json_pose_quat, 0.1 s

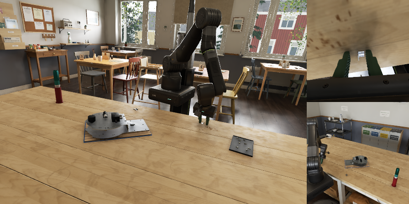R 281 345 776, -41 -3 -91, 3 -100 2, 30. Base. Camera 1258 608 1227, -80 -50 -34, -55 84 5
{"arm": {"position": [0.281, 0.345, 0.776], "rotation": [0.013, 0.977, 0.014, -0.210], "gripper": 0.030}, "base": [0.000, 0.000, 0.000]}

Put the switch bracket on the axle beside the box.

{"arm": {"gripper": 0.024}}
